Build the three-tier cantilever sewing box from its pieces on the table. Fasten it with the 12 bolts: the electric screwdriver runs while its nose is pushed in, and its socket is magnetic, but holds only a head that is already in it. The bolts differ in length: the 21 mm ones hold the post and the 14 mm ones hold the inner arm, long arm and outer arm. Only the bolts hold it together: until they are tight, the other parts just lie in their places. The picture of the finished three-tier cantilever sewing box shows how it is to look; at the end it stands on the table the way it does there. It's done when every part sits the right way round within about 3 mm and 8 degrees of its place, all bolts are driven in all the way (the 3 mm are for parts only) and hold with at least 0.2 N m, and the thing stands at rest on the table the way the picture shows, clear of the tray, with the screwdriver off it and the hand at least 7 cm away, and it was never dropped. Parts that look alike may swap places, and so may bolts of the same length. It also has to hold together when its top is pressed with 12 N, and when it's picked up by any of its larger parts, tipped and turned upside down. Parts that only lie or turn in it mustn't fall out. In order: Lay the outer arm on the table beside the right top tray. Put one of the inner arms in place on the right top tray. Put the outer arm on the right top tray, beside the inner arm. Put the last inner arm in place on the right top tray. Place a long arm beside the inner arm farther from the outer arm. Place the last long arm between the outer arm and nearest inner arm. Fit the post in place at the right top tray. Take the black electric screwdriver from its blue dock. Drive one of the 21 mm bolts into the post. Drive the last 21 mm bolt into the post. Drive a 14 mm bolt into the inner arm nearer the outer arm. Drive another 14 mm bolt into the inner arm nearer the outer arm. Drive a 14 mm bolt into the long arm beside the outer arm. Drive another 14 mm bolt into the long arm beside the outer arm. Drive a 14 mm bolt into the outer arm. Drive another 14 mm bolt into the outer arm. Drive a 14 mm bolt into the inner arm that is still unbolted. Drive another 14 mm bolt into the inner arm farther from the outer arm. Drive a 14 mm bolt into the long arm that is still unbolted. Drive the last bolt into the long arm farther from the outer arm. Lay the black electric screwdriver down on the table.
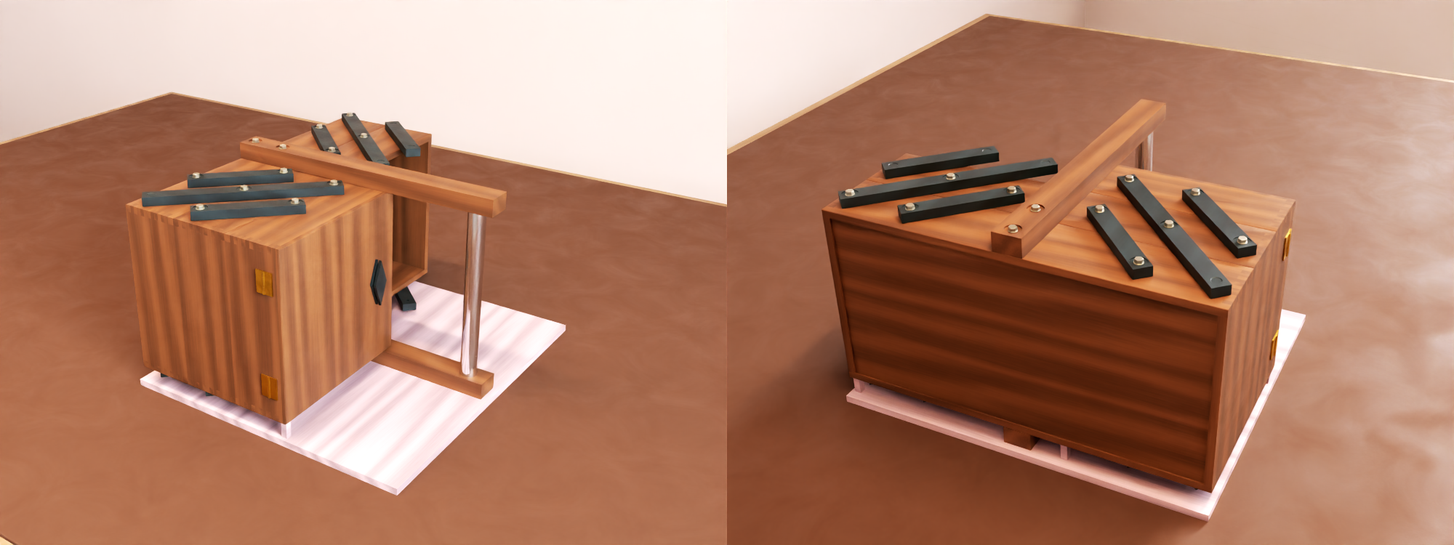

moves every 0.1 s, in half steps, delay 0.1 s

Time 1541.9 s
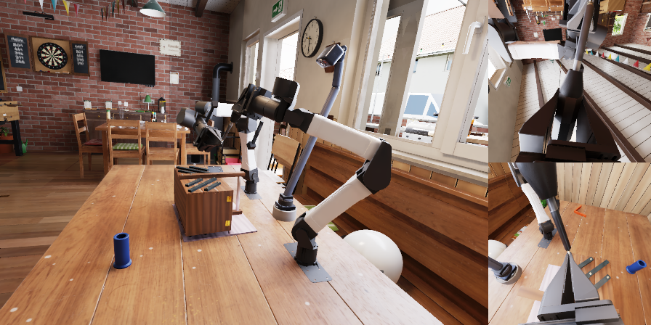C514 R484536476548540422428467439001 L489509474438485577426478436034

R517452514478490502500
R511460511484494500500
R509464507488498497500
R514464505490496495500
R520460504488494495500
R525454507484490494500
R527450507480488494500
R527448507
R525452507482490494500
R522458504489494493500
R518462504490496495500
R514462505488496497500
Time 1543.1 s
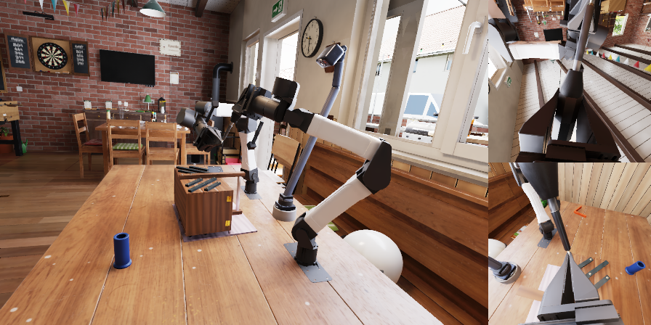C514 R485536476549540422429467438001 L489509474438485577426478436034

R509462509488496501500
hold
hold
hold
R513462507
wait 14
R517454508484492500500 L489500493500494502500
R529438511478488498500 L483520492499494494500
R541420514470484495500 L477544494495492485500
R552404519465480492500 L471566493492492477500
R562390524461476492500 L467586493489490471500
R569380529455472489500 L462602494487490465500
R573374531453470489500 L465606492487490465500
R573374531
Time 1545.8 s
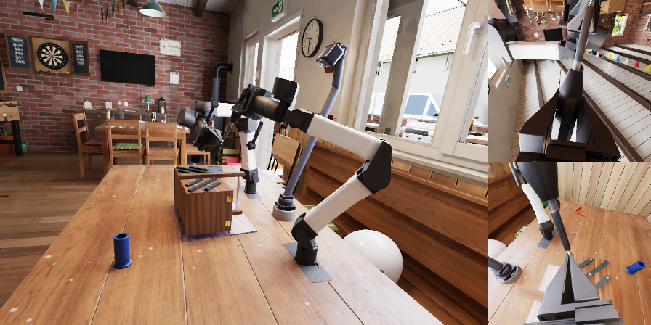C514 R485535476548539422428466439001 L489511475438487577426478437034

L467602491
hold
R561394528461474492500 L475576491491492473500
R538432518474484495500 L487524491497494492500
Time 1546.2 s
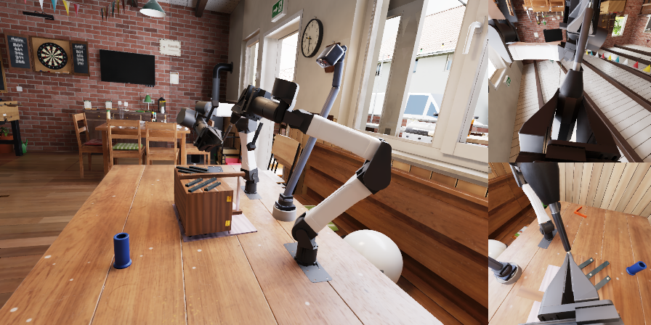C514 R485535476549539422429466439001 L488511474438487577426479436034

R519464510486492499500 L501482490503494506500
R507486507496498502500 L511452491506496519500
R498500502502502504500 L515434489508496525500
R494508501504504504500 L511432489507496527500
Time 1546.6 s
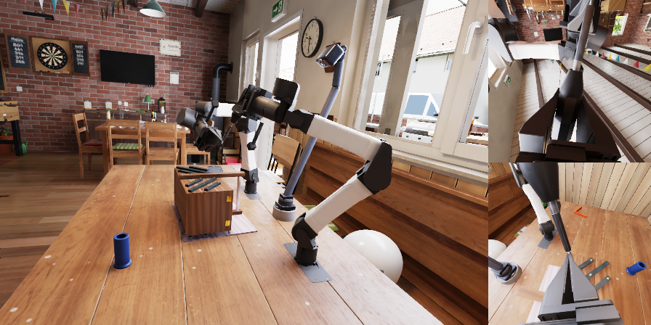C514 R485536476549540422429467438000 L490510474438484577426479436034

R490512501505506507500 L508430485507494527500
R490512499 L508430485
R492512499505506507500
hold
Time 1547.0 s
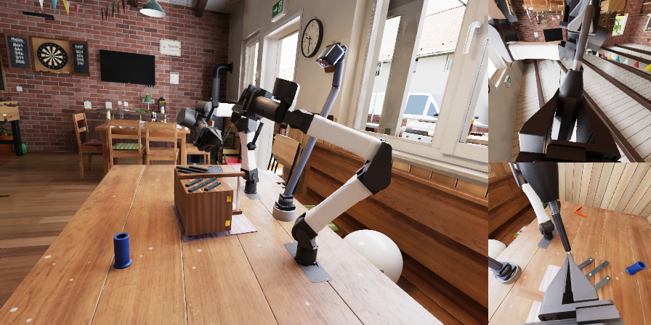C514 R485536476548541422429467438000 L489510474438484577426479436034

hold
hold
hold
R496508500
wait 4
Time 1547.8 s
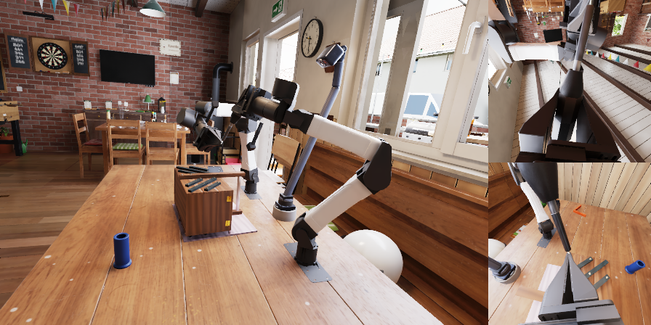C514 R484536476547541422428467439000 L489510474438484577426478436034

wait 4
R498506502504502504500
hold
hold
R498506502
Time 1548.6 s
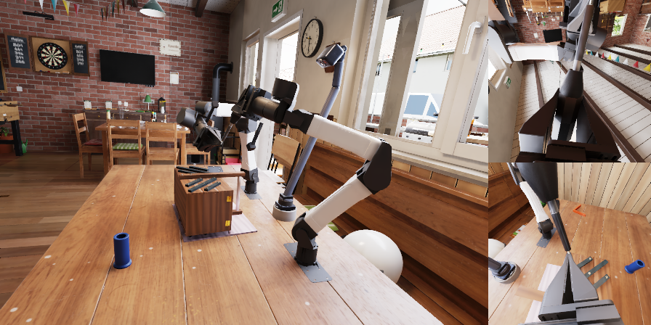C514 R484536476547542422428467439000 L489510474438484577426478436034

hold
hold
hold
hold
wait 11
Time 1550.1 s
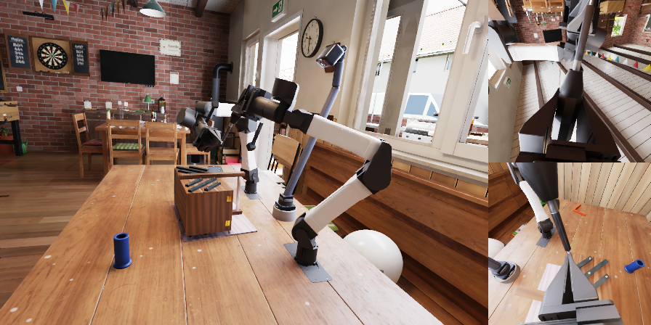C514 R484537476547542422428467439000 L489510474438485577426478436034

hold
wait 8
R498504502502502502514
hold
hold
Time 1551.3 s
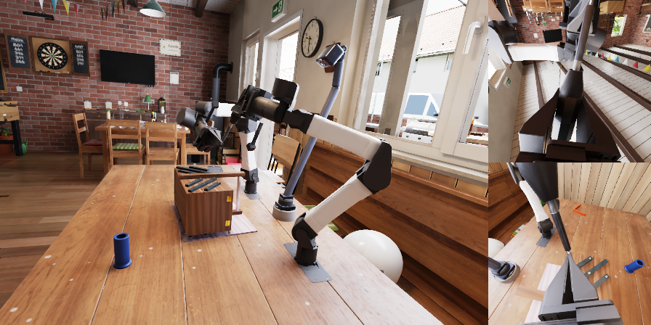C514 R484537476547542422428467439014 L489510473438485577426479436034

hold
R500500504
R497490514496498500500
R494478523494494497500
R488472535492494499500
R478468542490494503500
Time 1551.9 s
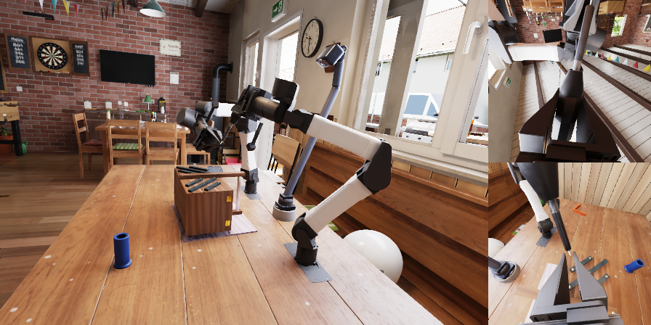C514 R484537477547542422428466439014 L489510473438485577426479436034

R466478543487494511500
R448502541486494521500 L507428491510494525500
R418536532482494542500 L489436493513490515500
R395564524478492560500 L464444500516482504500
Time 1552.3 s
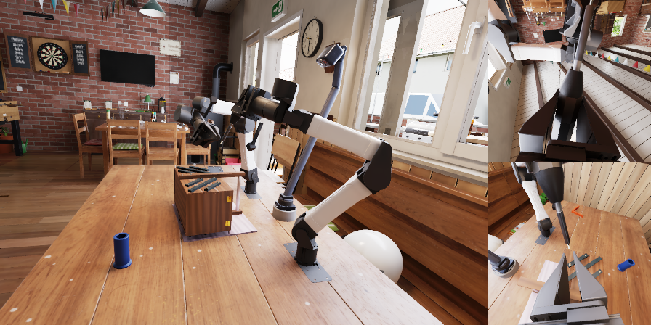C514 R478533482544541420431459440014 L489510474438485577426478436034

R384584519475492570500 L435458512517476492500
R380594516472492578500 L411468523520470484500
R378592514469490587500 L398478532518466480500
R378586514469490593500 L390482535518462478500
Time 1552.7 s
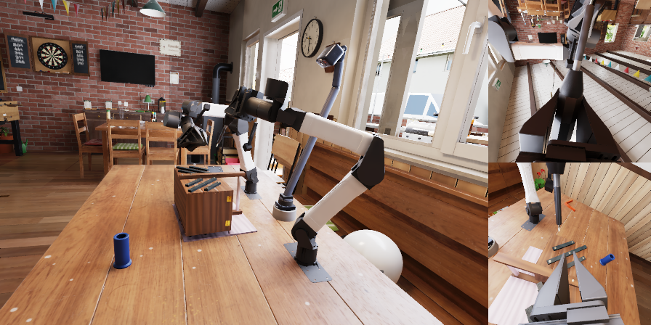C514 R464543486535543417444438445014 L480514477431491572429487431034

R380586514471490594500 L390486537516460480500
R382588512475492590500 L392482537518460486500
R392584511480494580500 L395470542519460496500
R404576511485494569500 L401466542520464504500
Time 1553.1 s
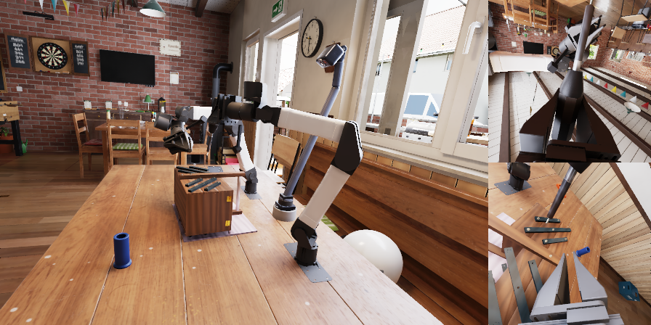C514 R450551488522541412473415454014 L465524485422507562438500421034

R421562508488496555500 L420482540517470508500
R435552508494498544500 L443486530517478512500
R449544505 L471458513520486522500
R461540504498500522500 L492428501525492531500
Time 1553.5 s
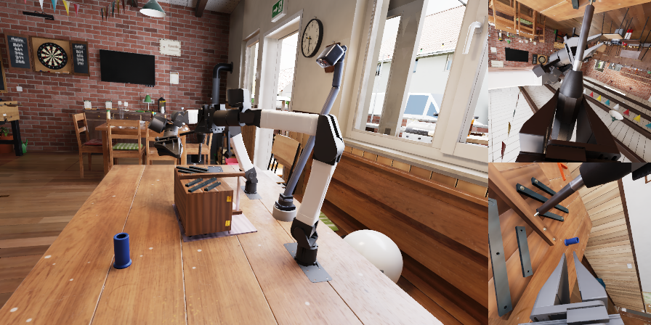C514 R440556489513540409496409459014 L455535491416517552448503415034

L500418498
L504416498
R482532502 L506408499523498530500
hold
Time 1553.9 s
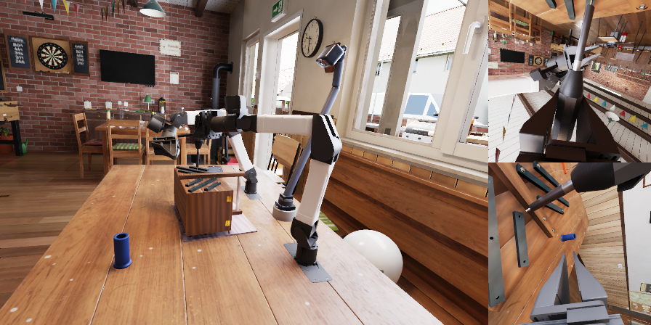C514 R438557490511539409502408461014 L454539491415517550449504414034

hold
R486530503504502500500
L506390497
hold
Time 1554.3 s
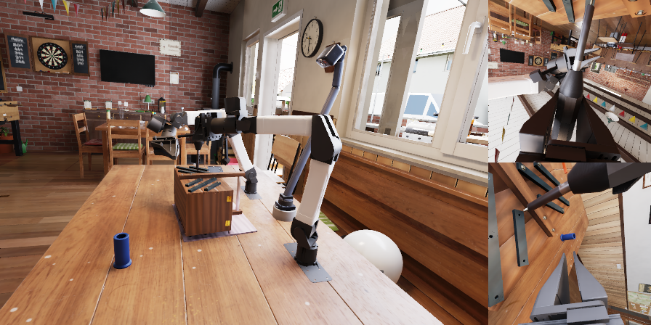C514 R438557490511539409503408461014 L454540491415517551449504414034

hold
hold
hold
hold
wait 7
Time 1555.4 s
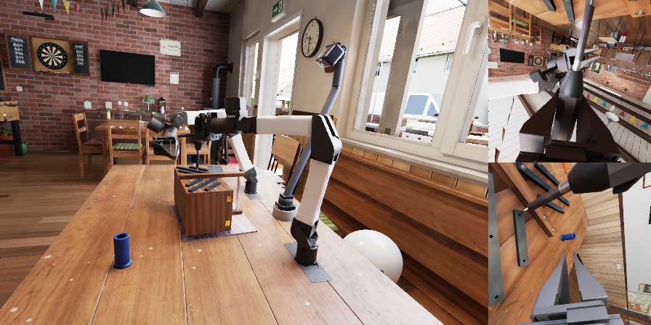C514 R438557490511539409503408461014 L454540491415517551449504414034

hold
hold
hold
hold
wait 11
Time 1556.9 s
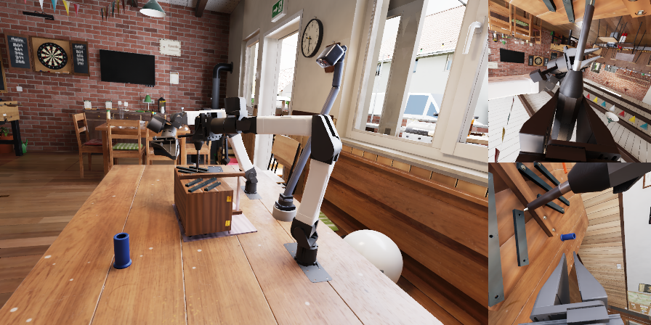C514 R438557490511539409503408461014 L454540491415517551449504414034

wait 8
R486528503
hold
hold
hold
hold
hold
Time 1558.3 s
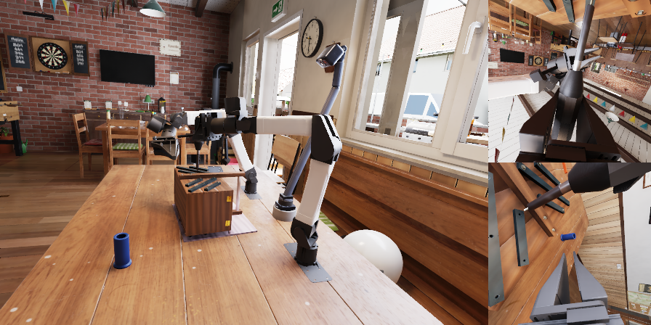C514 R438558490511539409503408461014 L454540491415517551449504414034

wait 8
L504394498
L498402502521498528500
L489410507521500526500
L487416509522500524500
L485418511
L485420513
hold
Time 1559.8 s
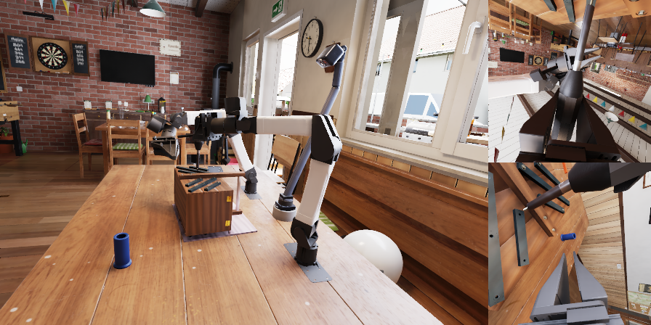C514 R438558490511539409503408461014 L454540491415517550450505414034

L482422514520500524500
L483424512
L483424512
L483426510518500524500
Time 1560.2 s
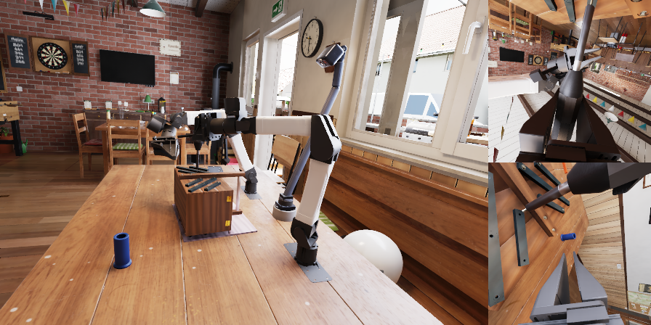C514 R438558490511539409503408461014 L453540492415517550450505414034

L485434511516500522500
L485444511514500520500
L485450509510500519500
L485454507508500519500
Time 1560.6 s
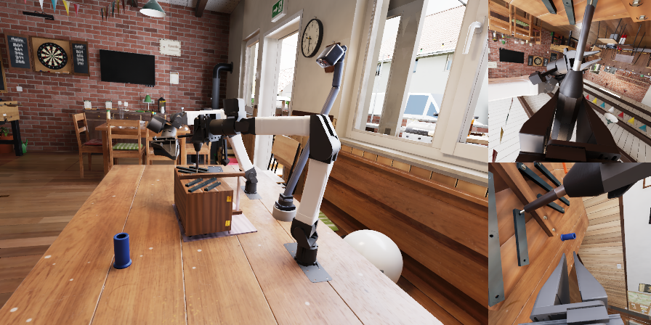C514 R438558490511539409503408461014 L453541492416518550450505414034

L485452507510500517500
L487448509515500516500
hold
hold
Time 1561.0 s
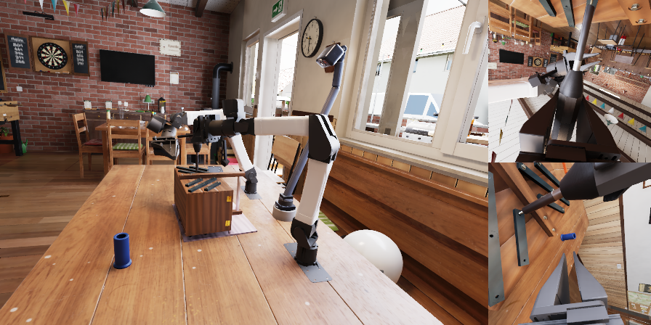C514 R438558490511539409503408461014 L452542492416519550450505414034

L487444509512500517500
L485444509510500519500
L485446509508500521500
hold
L485446509512500519500
L485446509514500518500
L485446511
hold
L485446511512500519500
L485446509510500521500
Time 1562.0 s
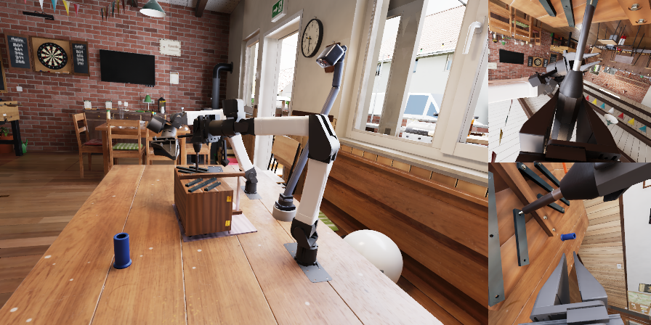C514 R438558490511539409503408461014 L452542492416519550450505414034

L485446509
L485446509
L485446507
L485444507
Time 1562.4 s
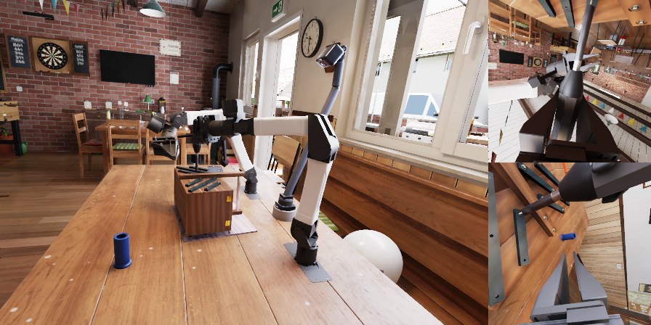C514 R438558490511539409503408461014 L452543493416519550450505414034

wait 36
L489438505510500521500
L491438505510500519500
L491446505508500517500
L491456505507500515500
L491468505505500513500
L491472505503500510500
L489470505505500513500
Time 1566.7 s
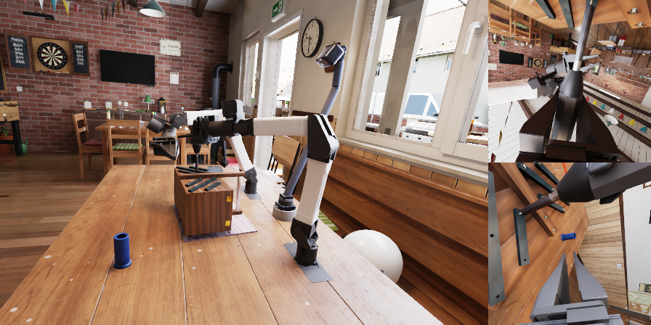C514 R438558490511539409503408461014 L452544493416520550449504414034

L487464507507500515500
L487460507511500513500
L487458509513498513500
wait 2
L487456509509500515500
L485456507506500517500
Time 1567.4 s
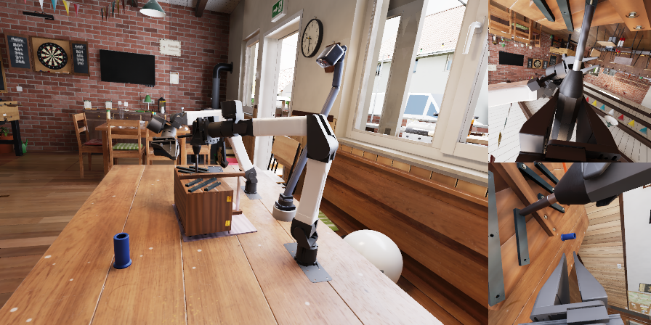C514 R438558490511539409503408461014 L452545493416521550450504414034

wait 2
L487456509511500515500
L489464507511500511500
L492490503506500503500
L496520500499500494500
L502552498491500485500
L507584495486500475500
L513616491479500466500
L520638486476500459500
L521644486474500457500
L522642484
hold
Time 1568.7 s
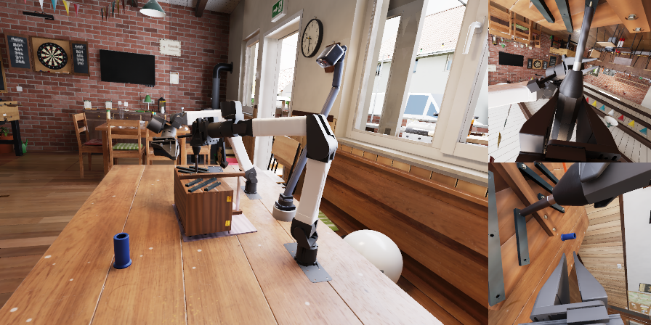C514 R438558490511539409503408461014 L452546493416522550450504414034

hold
L524640484476498457500
hold
hold
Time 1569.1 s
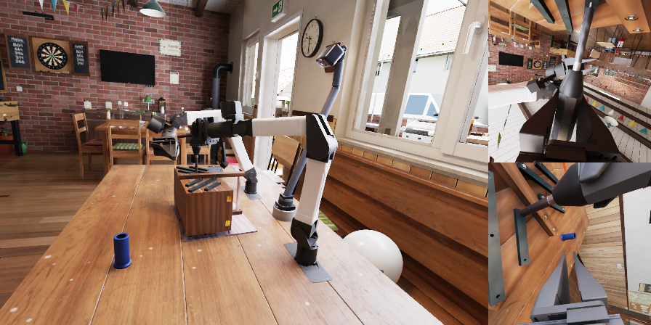C514 R438558490511539409503408461014 L452546493416522550450504414034

hold
L523640486
hold
hold
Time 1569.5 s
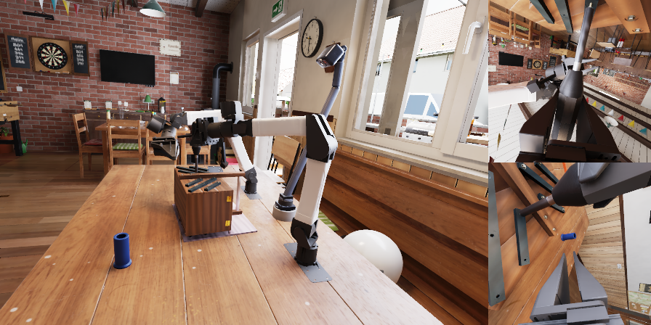C514 R438558490511539409503408461014 L452546493416523550450504414034

L522640484
hold
hold
hold
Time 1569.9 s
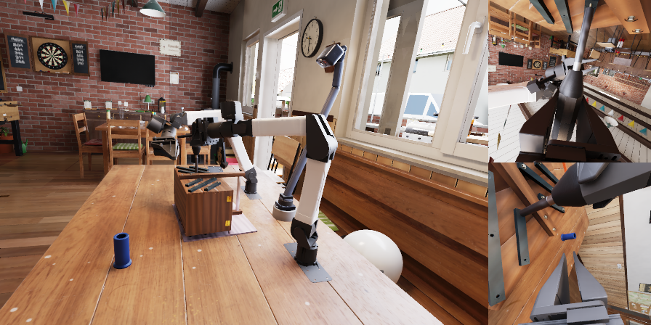C514 R438558490511539409503408461014 L452546493416523550450504414034

L522636484
L520628486478500462500
L517622488480500464500
L517620488
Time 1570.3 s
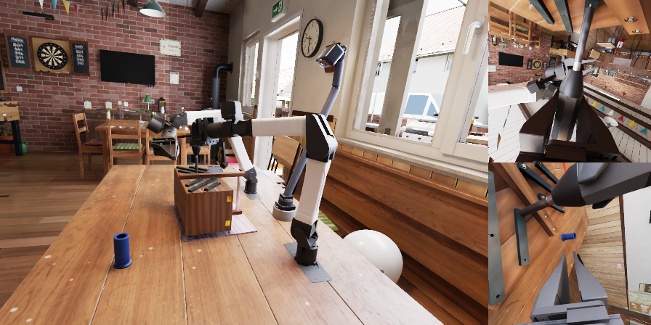C514 R438558490511539409503408461014 L452546493416523550450504414034

hold
hold
hold
hold
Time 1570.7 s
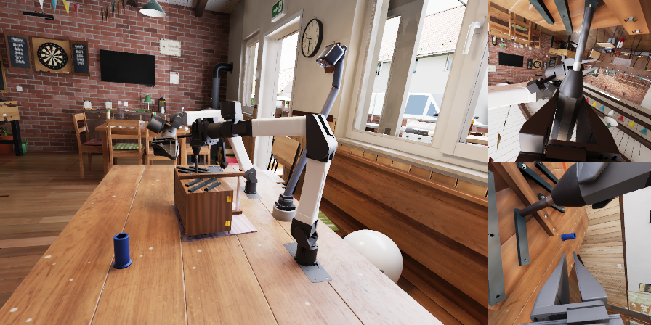C514 R438558490511539409503408461014 L451546493416523550450504414034

hold
hold
hold
hold
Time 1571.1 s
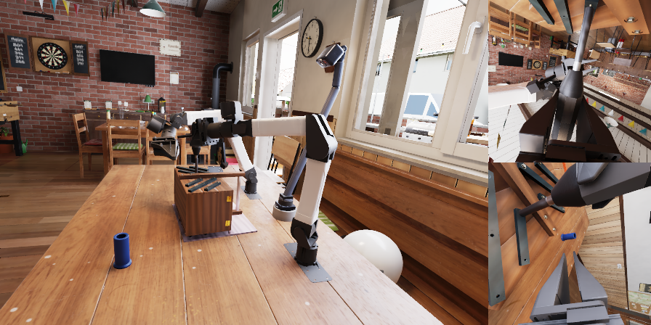C514 R438558490511539409502408461014 L451546493416523550450504414034

hold
hold
hold
hold
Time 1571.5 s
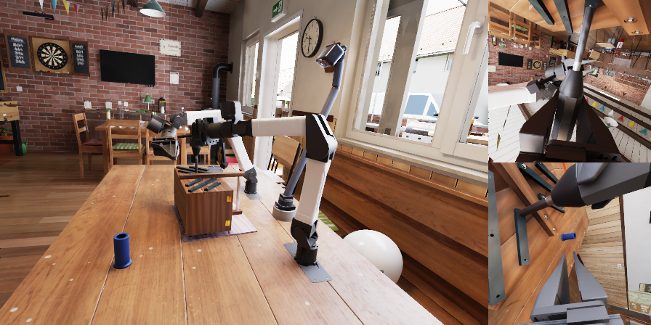C514 R437558490511539409502408461014 L451547493416523550450504414034

hold
hold
R488524503504502500508
R486514519508510497500 L518624486480498464500
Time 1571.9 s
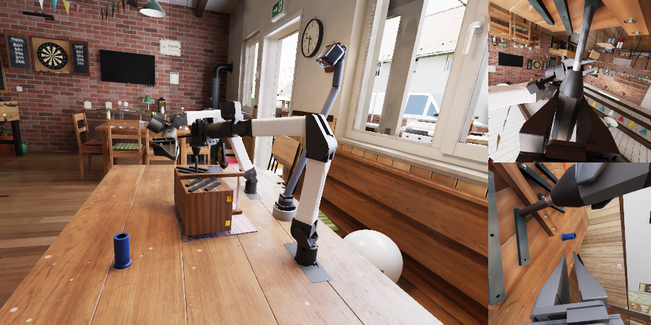C514 R437558490511539409502408461014 L451547493416523550450504414034

R482508536513520491500 L516632483478498462500
R469514565520532484500 L518638482476498459500
R457526590527544475500 L520644480474498457500
R450532614529552469500 L522644480
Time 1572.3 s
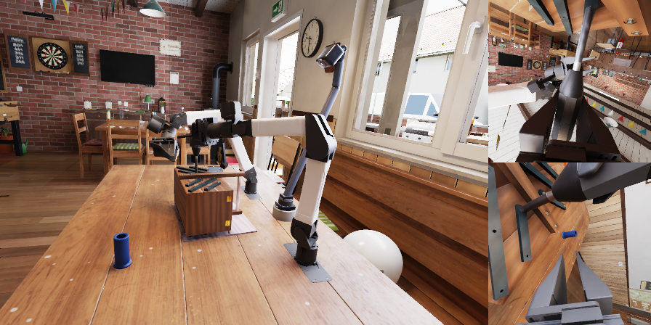C514 R435560493507542410498409458022 L451547493416523550450504414034

R451534628532558465500 L522644478
R459538633532558463500
R469542634532558459500 L522644478
R478544635530558459500 L522644478474498457500
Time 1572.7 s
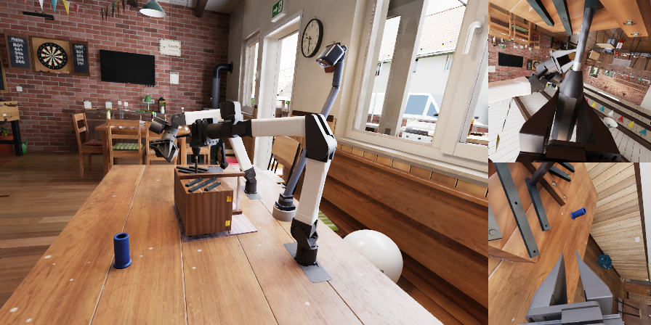C514 R426565510491553416474417451022 L451547493416524550450504414034

R486546635528558457500
R492544638528558457500 L522646478
R498540639526558458500
R502536639526558458500
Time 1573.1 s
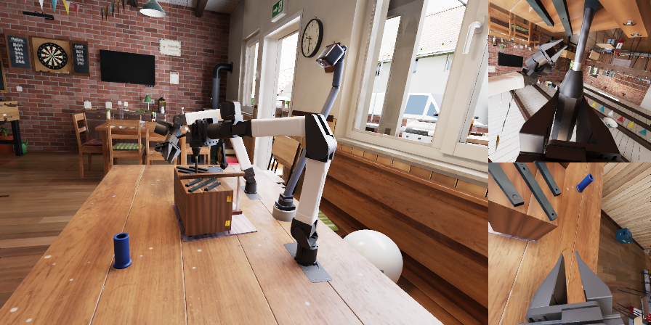C514 R421572529481564426448429452022 L451547493416524549450504413034

R510536638524558458500
R518536639522560458500
R524536637522560458500
R532538638520560458500 L524646480
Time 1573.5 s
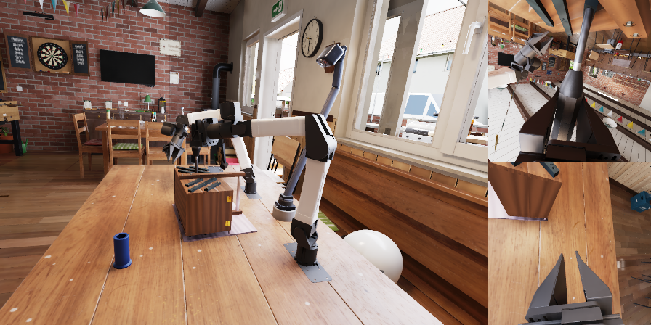C514 R420578548475574438426444463022 L451547493416524549450504413034

R537536636520558460500
R541536635518558460500
R545536635516558459500
R549548634514558457500 L524648478
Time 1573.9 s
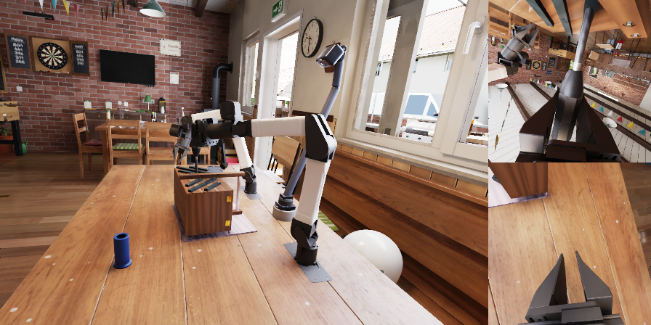C514 R422583568473583451410460481022 L451547493416524549450504413034

R553560632513560453500
R557564630511560453500 L524648478472500455500
R561564629511560455500
R565560629510558457500
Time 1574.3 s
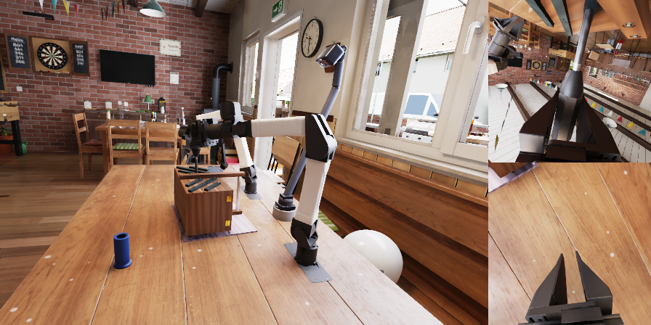C514 R427589587475589463403475504022 L451548493416524549450504413034

R570560628508558459500 L524642478474498457500
R572558628510558461500 L514608485481498468500
R569558630512558465500 L503566492490498481500
R567550635513560471500 L494518497498500496500
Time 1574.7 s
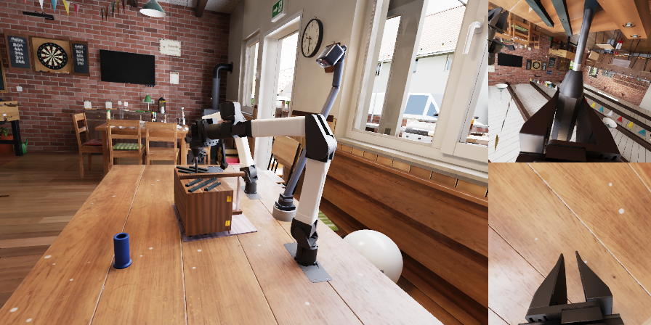C514 R435594606478594474405486529022 L451548493416524549450505413034

R562542641515560475500 L488476501507500507500
R564538643516560478500 L488466501509500511500
R568538643516558478500
R570536644518558480500 L488472503
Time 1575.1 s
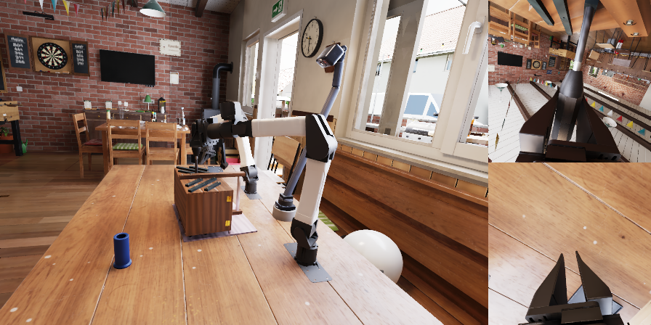C514 R444598624482597484415493553022 L451546492416522549450505413034

R572534646520558482500
R576530646524556484500 L488474503
R580528647524556484500
R582530643523554486500
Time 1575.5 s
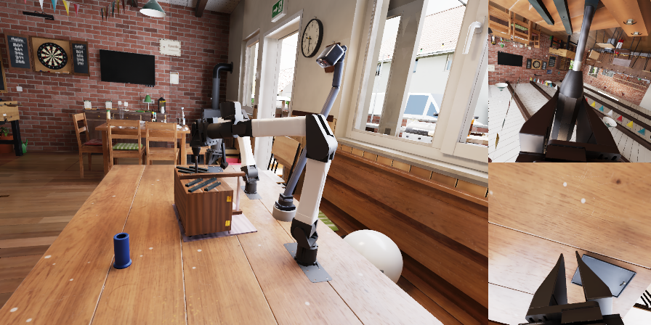C514 R455602641488599494431496572022 L451546492416522549450505413034

R585532635523552486500
R579542612519546488500
R572554584513538489500
R549558553
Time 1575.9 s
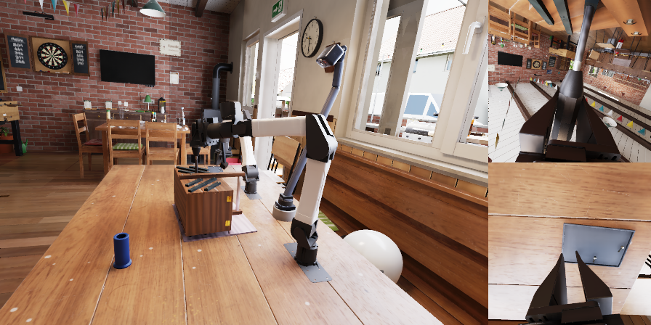C514 R467606657493600505449492585022 L451546492416522549450505413034

R529564527
R517566508
R508558503496506498500
R506544505
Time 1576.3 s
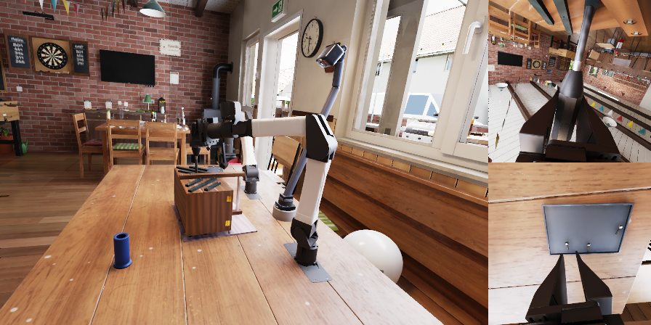C514 R472611661495600508454491589022 L451546492416522549450505413034

R503534506
R504526504498504498500
hold
R506524501
